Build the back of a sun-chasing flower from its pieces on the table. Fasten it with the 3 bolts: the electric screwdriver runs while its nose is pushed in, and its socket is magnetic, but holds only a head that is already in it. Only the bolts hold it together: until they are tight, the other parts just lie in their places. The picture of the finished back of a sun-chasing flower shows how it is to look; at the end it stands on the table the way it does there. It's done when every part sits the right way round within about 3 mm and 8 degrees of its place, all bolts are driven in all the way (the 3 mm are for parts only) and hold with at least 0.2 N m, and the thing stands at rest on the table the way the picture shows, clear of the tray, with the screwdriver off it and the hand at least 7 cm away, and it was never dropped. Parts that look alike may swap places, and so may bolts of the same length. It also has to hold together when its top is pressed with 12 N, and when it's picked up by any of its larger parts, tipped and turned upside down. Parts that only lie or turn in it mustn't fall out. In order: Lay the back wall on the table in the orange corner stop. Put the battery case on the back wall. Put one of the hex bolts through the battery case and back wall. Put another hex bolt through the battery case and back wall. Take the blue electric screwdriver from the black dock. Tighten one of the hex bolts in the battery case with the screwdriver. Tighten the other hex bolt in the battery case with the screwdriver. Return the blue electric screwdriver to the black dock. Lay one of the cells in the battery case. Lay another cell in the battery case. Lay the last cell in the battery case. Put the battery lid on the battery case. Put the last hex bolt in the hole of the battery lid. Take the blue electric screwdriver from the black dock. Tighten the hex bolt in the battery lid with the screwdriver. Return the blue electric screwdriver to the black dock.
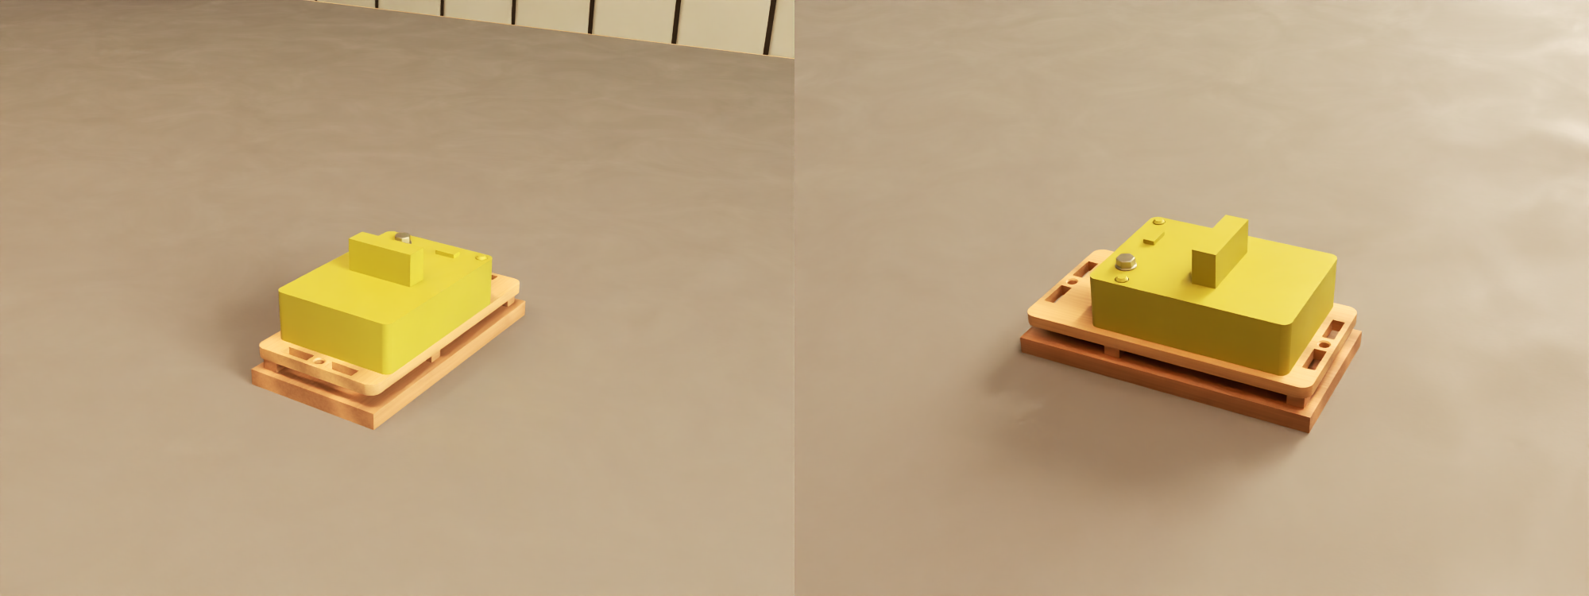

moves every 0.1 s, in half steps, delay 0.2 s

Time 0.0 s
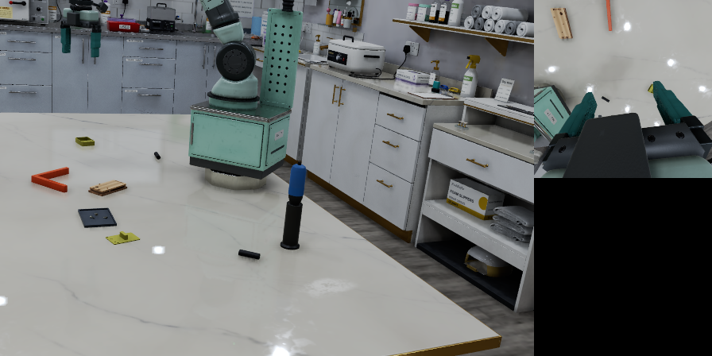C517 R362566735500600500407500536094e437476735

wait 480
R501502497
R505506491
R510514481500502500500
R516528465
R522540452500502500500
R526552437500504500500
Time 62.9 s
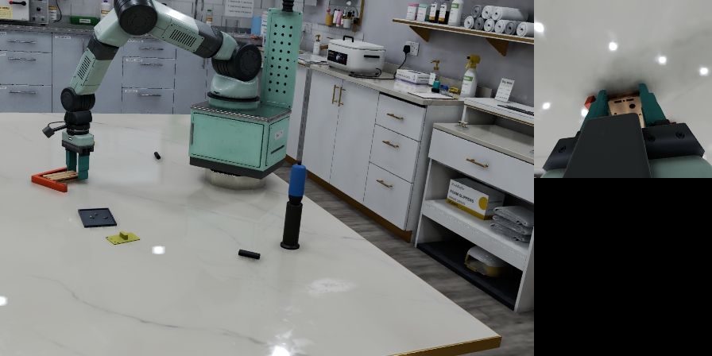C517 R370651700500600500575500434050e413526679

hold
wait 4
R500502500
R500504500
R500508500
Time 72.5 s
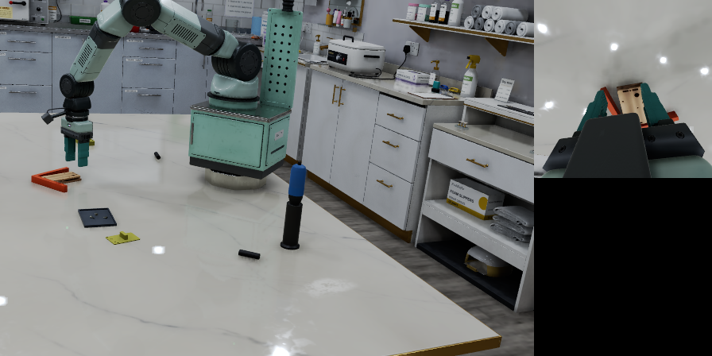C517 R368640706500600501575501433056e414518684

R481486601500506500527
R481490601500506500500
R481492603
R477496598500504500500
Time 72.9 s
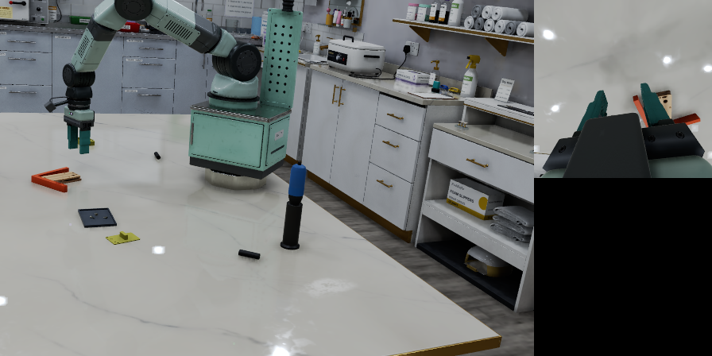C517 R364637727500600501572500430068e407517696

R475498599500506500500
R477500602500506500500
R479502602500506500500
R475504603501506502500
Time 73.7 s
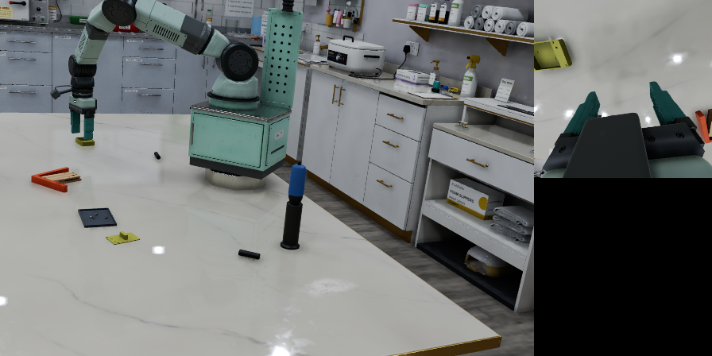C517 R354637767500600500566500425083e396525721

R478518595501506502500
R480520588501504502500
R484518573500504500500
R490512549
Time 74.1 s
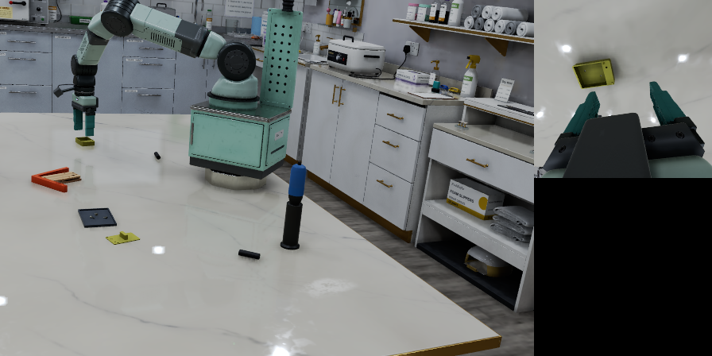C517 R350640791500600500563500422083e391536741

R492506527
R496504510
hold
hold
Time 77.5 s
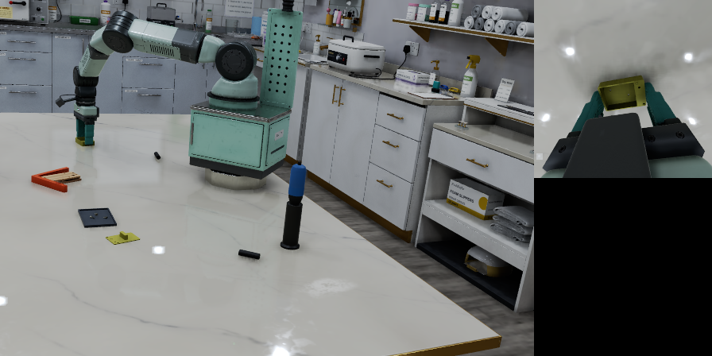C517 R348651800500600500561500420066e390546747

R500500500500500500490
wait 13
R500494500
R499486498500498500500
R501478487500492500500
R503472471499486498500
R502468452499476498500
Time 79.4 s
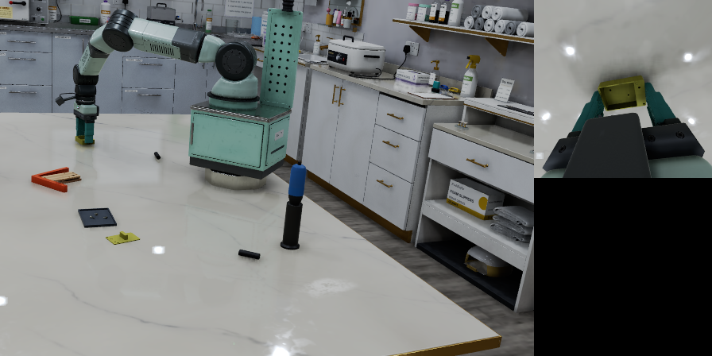C517 R348648799500600500563500422066e390544746

R503470432500466500500
R505474416500460500500
R505480407500456500500
R507484400500452500500
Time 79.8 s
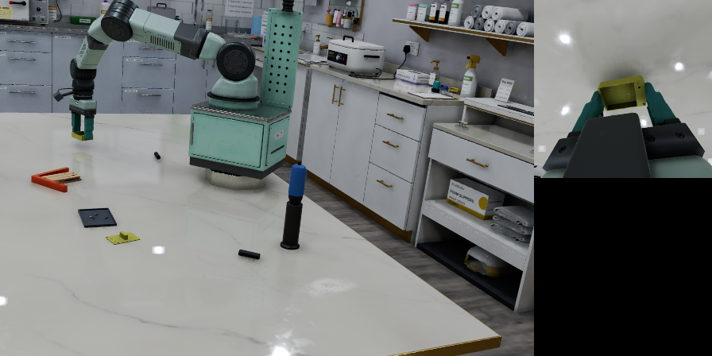C517 R349642786500600500578500438066e392534736

R509486401500452500500
R510488403499454498500
R509490401499454498500
R510492397500452500500
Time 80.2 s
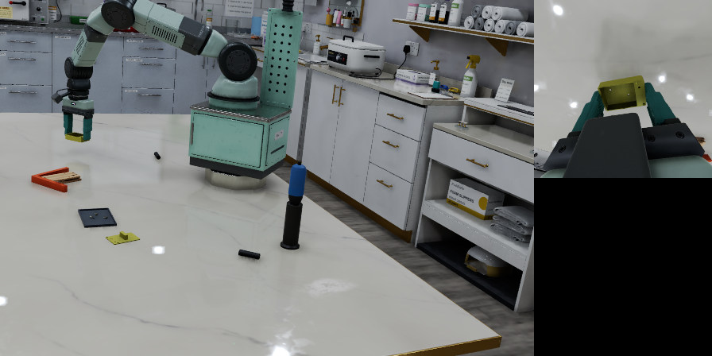C517 R351639765500600500595501469066e395525724

R509492395500452500500
R509492395500452500500e523478439
R508494397500454500500
R507500400500454500500
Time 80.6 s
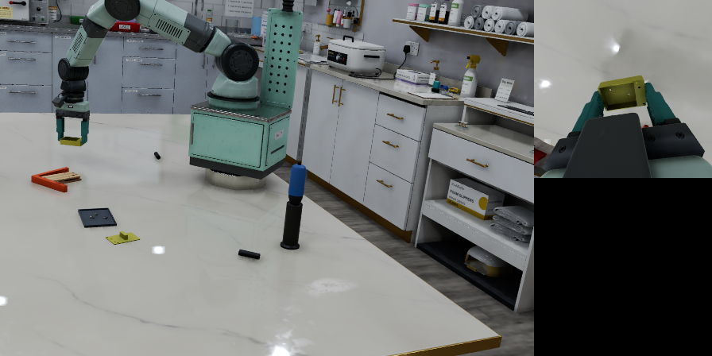C517 R353637743499600500600501504066e400519712

R505502396499452498500
R505504401499454498500
R505506401500452500500
R507508400501454502500
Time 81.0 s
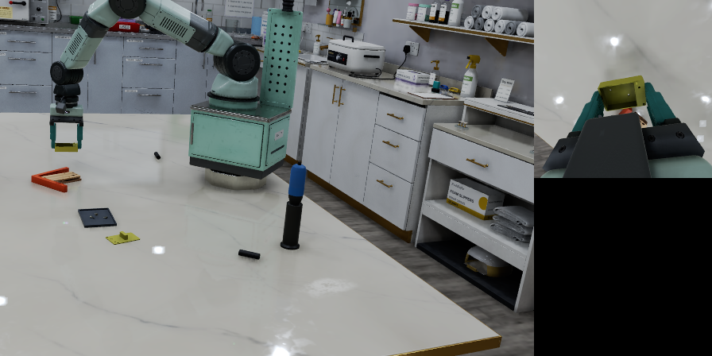C517 R354637721500600500593500538066e404517701

R508510397498454501500
R505512407500458500500
R501512424500466500500
R500508446500478500500
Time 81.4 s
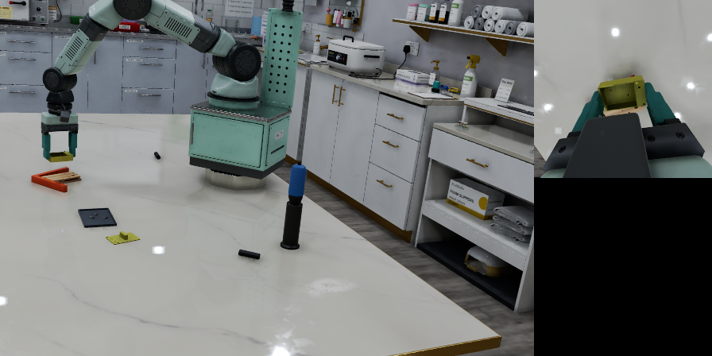C517 R356640700500600500575500566066e408519692

R502504469498486501500
R500502485498492501500
hold
R500500500
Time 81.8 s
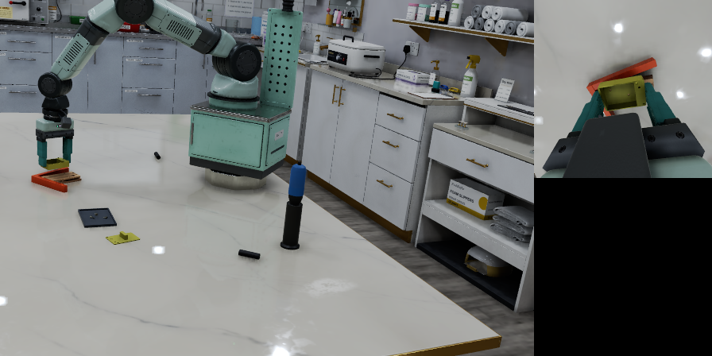C517 R356641692499600499566501575066e409520689

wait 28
R502500499
R508504493
R514510488
R521518483502500499500
R521520483
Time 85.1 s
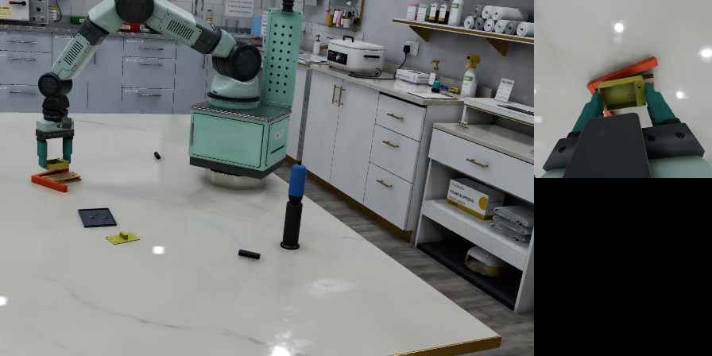C517 R357641691499600499566501575066e410520688

R513516488
R503510497
hold
hold
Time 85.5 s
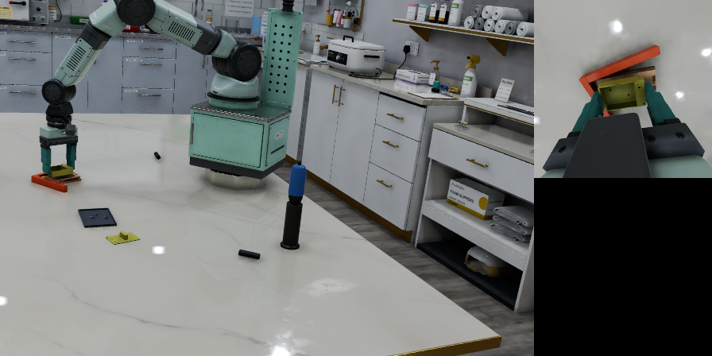C517 R360645689499600500566500575066e410521686

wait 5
R502500499
hold
R504502498
R503504501
hold
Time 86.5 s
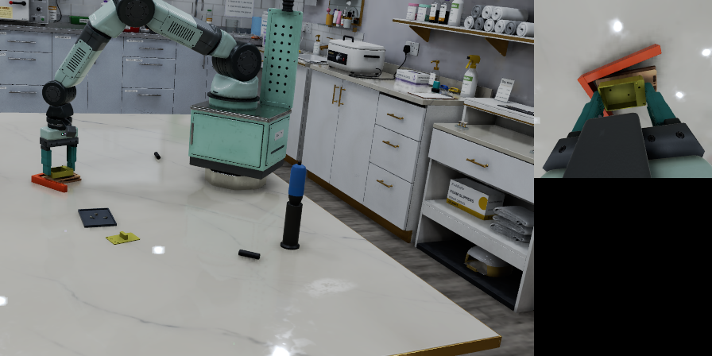C517 R360645688500600500566500575066e410522686

R500504500
R500504500
R500504500
R500500500
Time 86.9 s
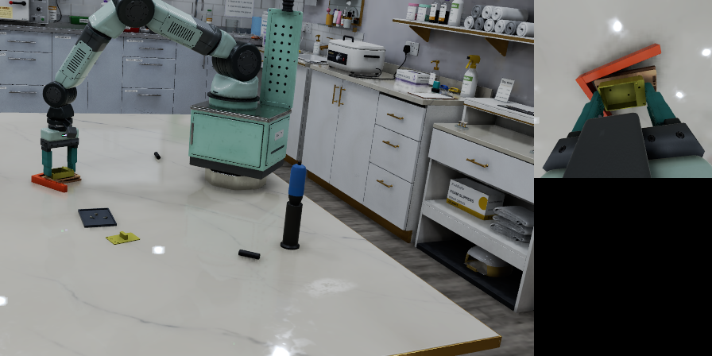C517 R361646688500600500566500575066e410522686

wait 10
R501502502
hold
R500502500
hold
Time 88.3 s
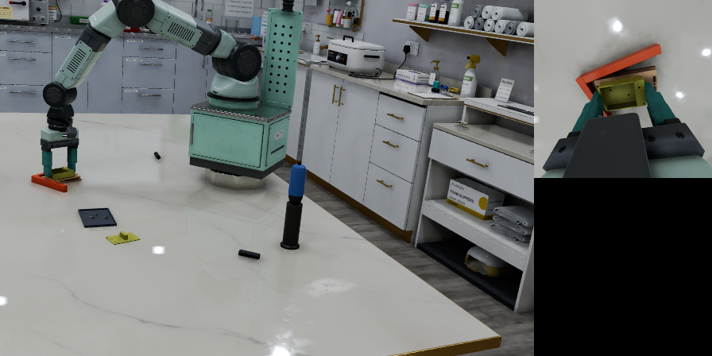C517 R361646688499600500566500575066e410522686

R498502501
hold
hold
hold
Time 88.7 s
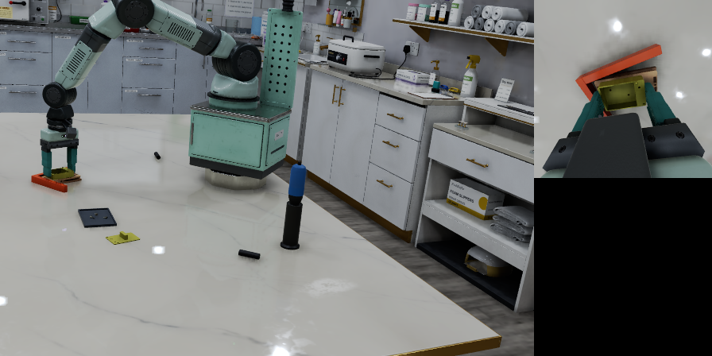C517 R360647689500600500566500575066e410523686

hold
R500502500
hold
R500504500
hold
R500500500
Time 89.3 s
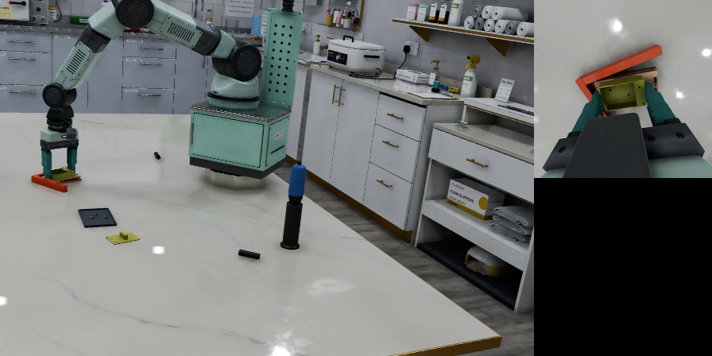C517 R360647689500600500566500575066e410523686

hold
hold
hold
hold
hold
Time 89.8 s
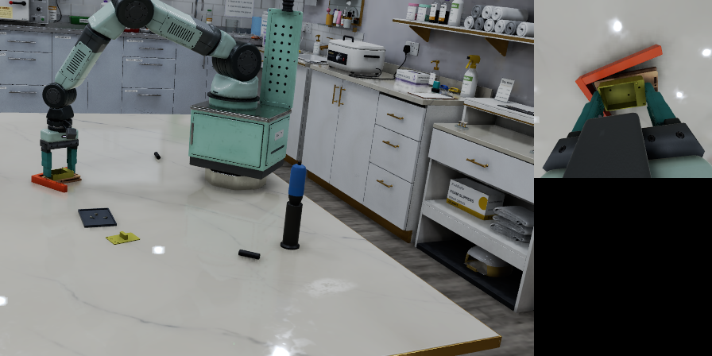C517 R360647689500600500566500575066e410523686

hold
hold
R500500500500500500515
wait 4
R500494500
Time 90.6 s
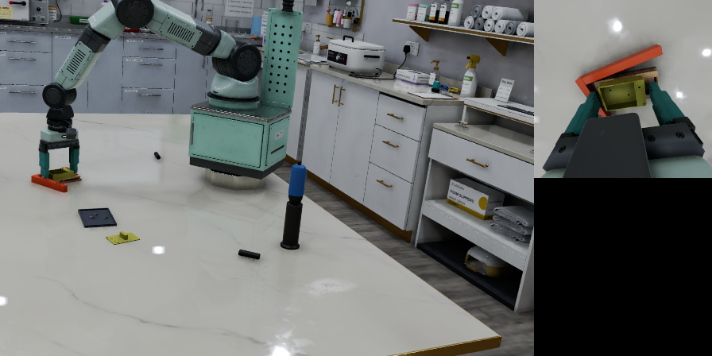C517 R360647689500600500566500575081e410523686

R500488500
R498482501
R498478501
R500480500
R500484500
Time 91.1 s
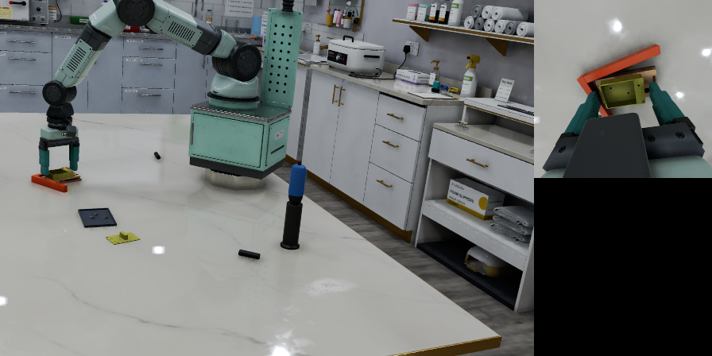C517 R360645689499600500566500575081e410521686

R500490500
hold
hold
hold
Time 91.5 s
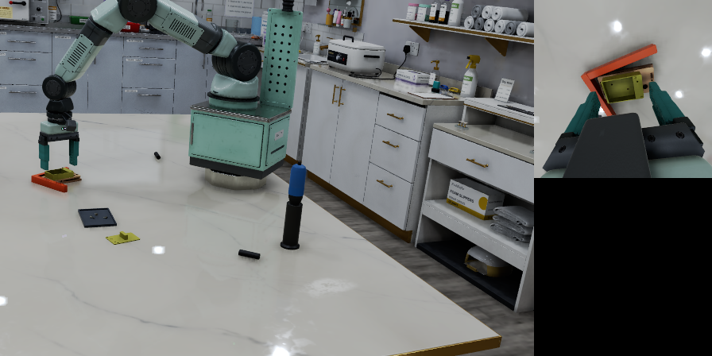C517 R360641689500600500566500575081e412519687

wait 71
R501500497
R507496491
R513492479500496500500
R525488460500492500500
R537486442500490500500
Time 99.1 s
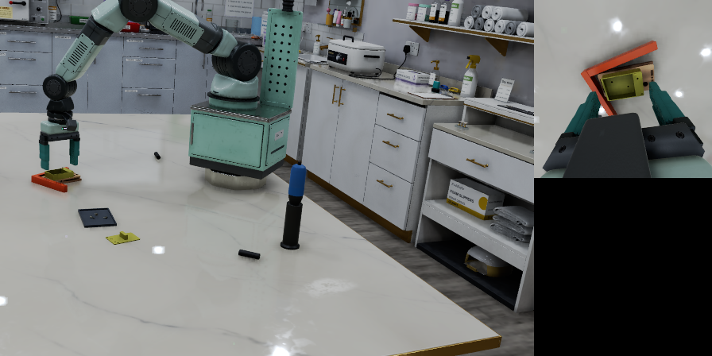C517 R362640687499600500565500576081e413518685

R549484428500488500500
R553486424500488500462
R556488419500486500500
R553494418500486500500
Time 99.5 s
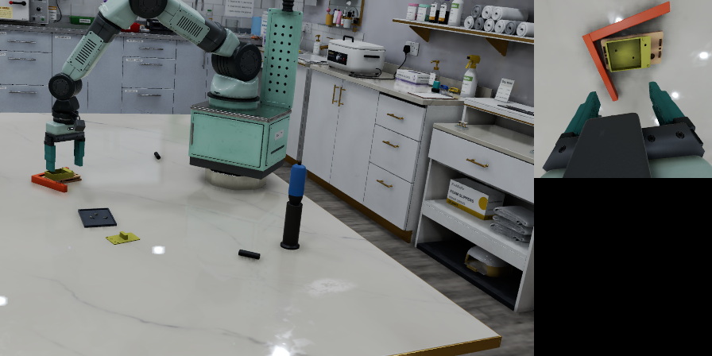C517 R371637673499600500559501581081e421514678

R551500419500486500500
R547504420499486498500
R548506422499486498500
R548506422500486500500
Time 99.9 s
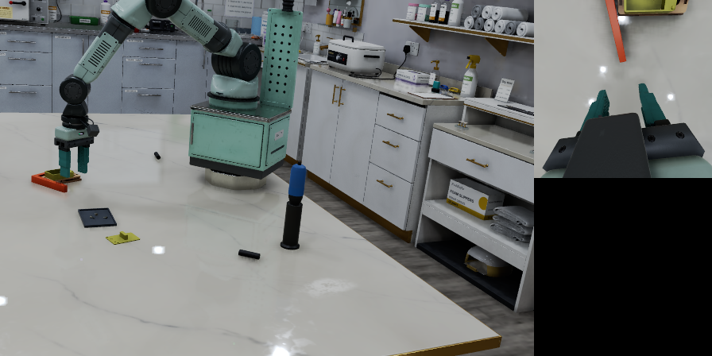C517 R381637658499600500551500586044e429513672

R549508418500486500500
R547512418500488500500
R547516420500488500500
R549520424500486500500
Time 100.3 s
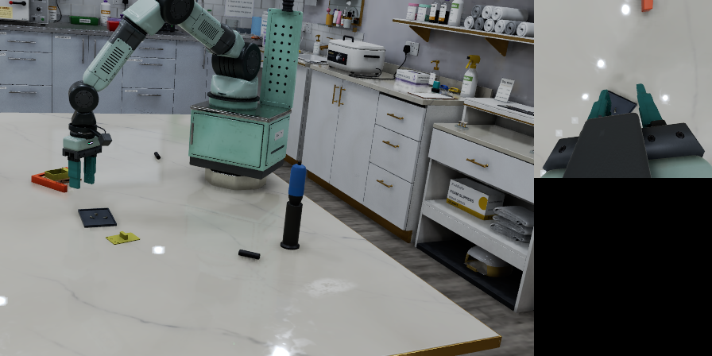C517 R392639638500600500541500591043e439517662

R540520434500488500500
R533520448499490498500
R522514463
R514510475498496501500
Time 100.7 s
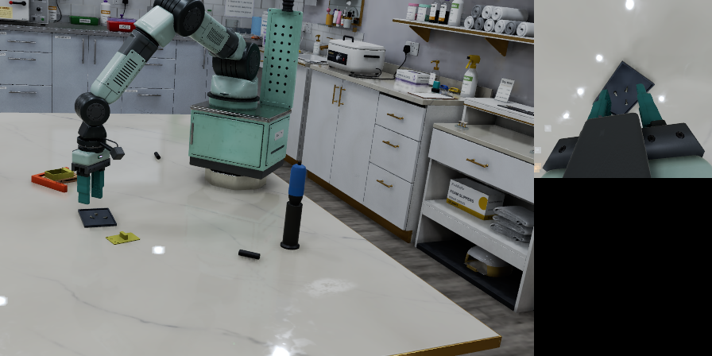C517 R401643624500600500533500594043e446524656

R507506486
hold
hold
hold
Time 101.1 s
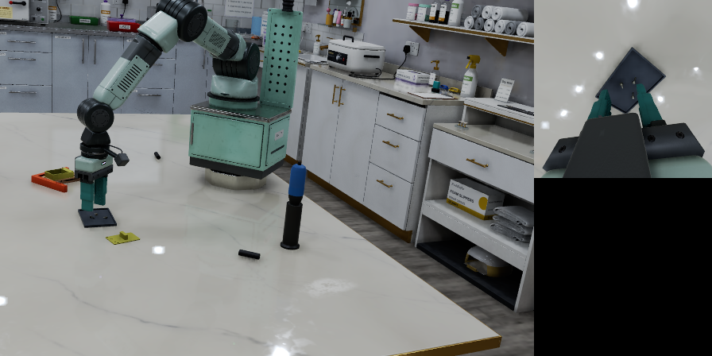C517 R403644621500600500531500595043e447525654

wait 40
R500500500500500500469
hold
R500504500500498500500
R499508498
R499510498500498500500
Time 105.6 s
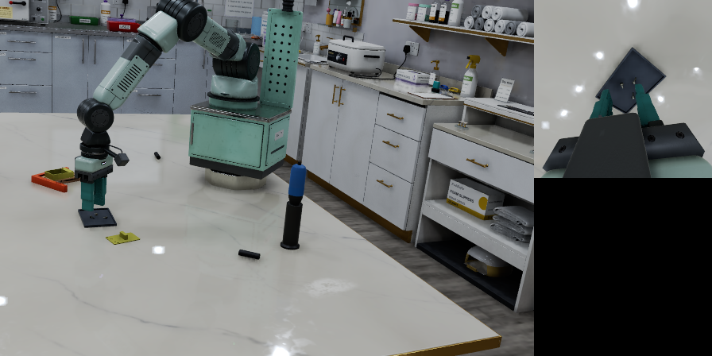C517 R403644621500600500531500595025e447525654

R501510497500496500500
R502512499
R500512500500496500500
R500512500
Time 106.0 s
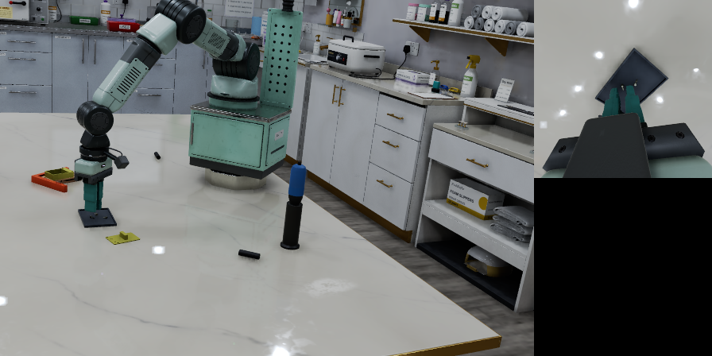C517 R403647620500600500529500596012e446527654

R500516500500498500500
R500518500
R500514500
R500508500
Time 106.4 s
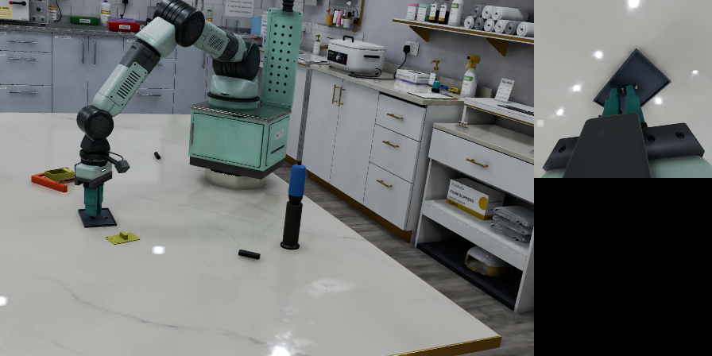C517 R403650621500600500527500596012e445530653

hold
R500502500
hold
hold
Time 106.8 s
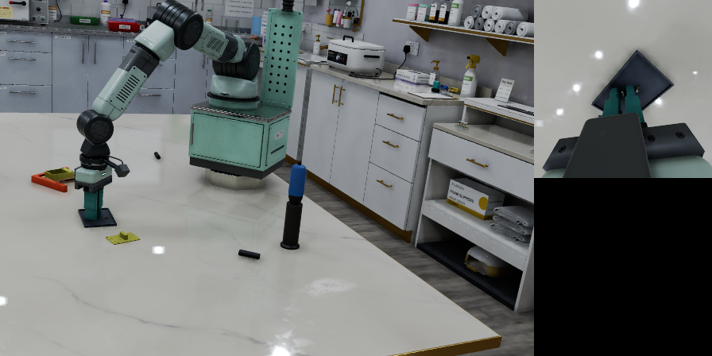C517 R403651620500600500527500596012e445530653

hold
hold
R500500500500498500497
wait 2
R500500500500500500497
hold
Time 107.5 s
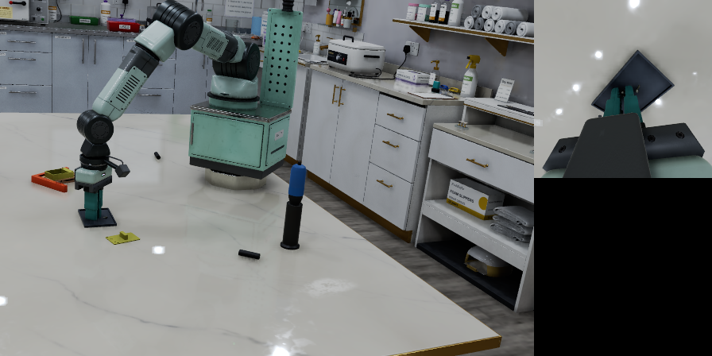C517 R403651620500600500526500596009e445531653

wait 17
R500496500
R500490500
R503480507500498500500
R507472517500496500500
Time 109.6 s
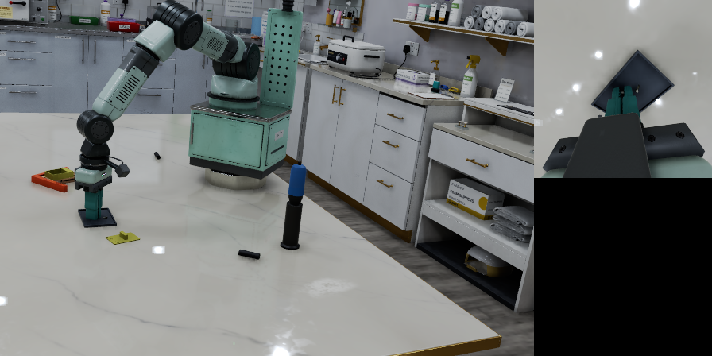C517 R403651620500600500526500596006e445530653

R512466536500490500500
R519466557502482499500
R521470573502478499500
R523476588500474500500
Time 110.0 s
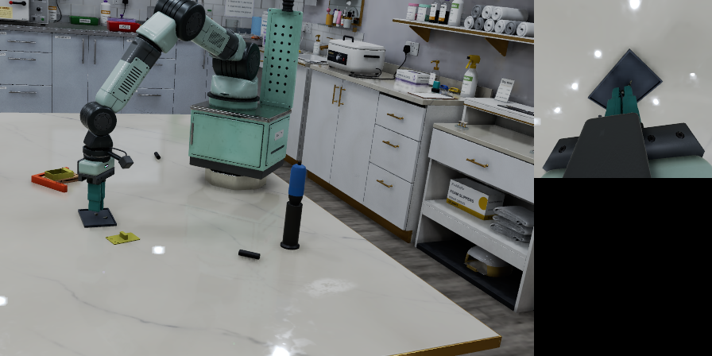C517 R405645626500600500521501598006e446520657

R527488593500472500500
R530502596502472499500
R530516589502474499500
R528528573500480500500
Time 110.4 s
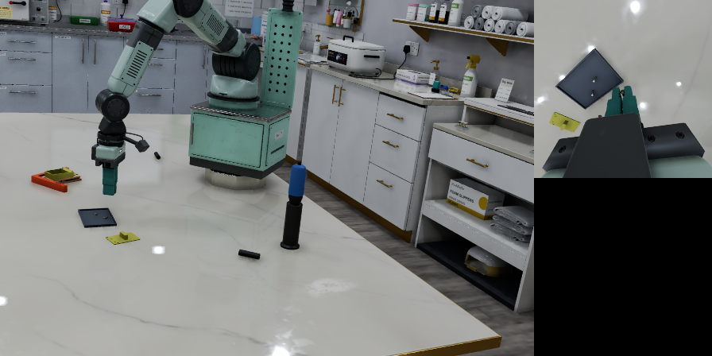C517 R409641642500600499505501600006e443511664

R522532554500484500500
R515536537501490497500
R507528517501496497500
R502520506
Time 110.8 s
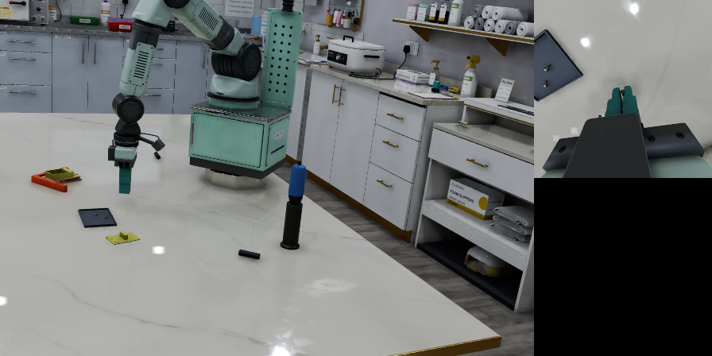C517 R415646658499600500488500599006e434509671

R498510501
hold
hold
hold
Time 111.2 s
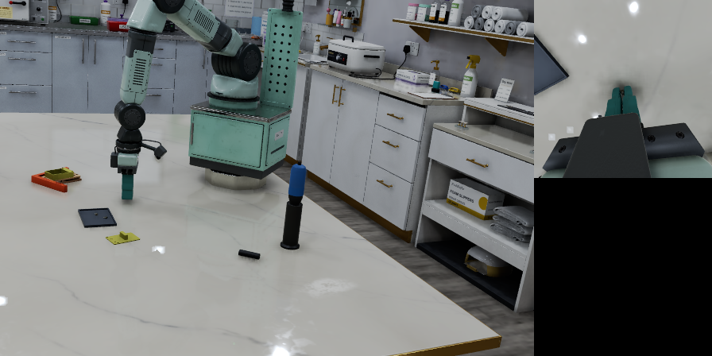C517 R416650660501600500486500599006e431512671

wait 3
R500504500
R500508500
R500510500
R498508501
R498506501
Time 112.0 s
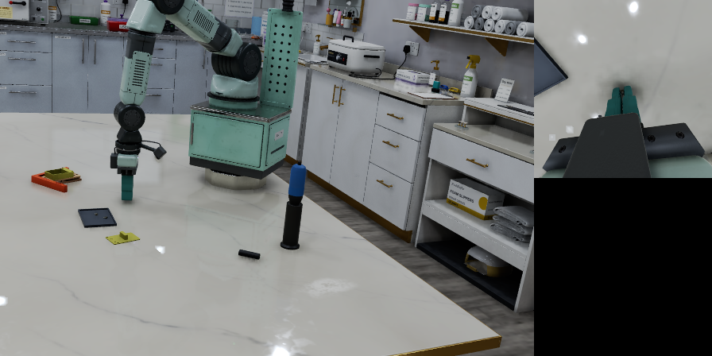C517 R416651660501600500486500599006e430513671

R500500500
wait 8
R499500498500500500524
hold
hold
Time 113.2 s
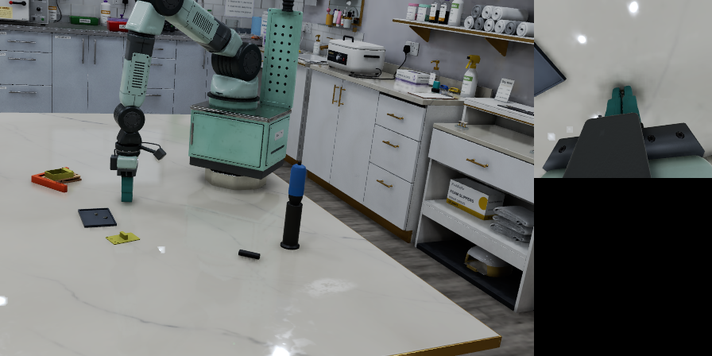C517 R416652660501600500486500599006e430514671

hold
hold
hold
hold
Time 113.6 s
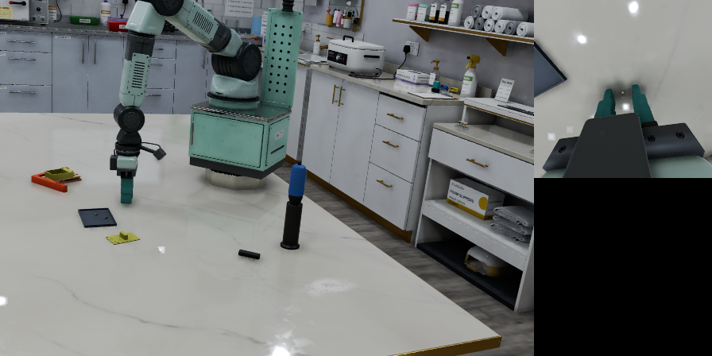C517 R416652660501600500486500599030e430514670

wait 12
R501498502
R501492502
R499482503501500497500
R498474501501498491514
R500468500502500478500
R500464500505500464500
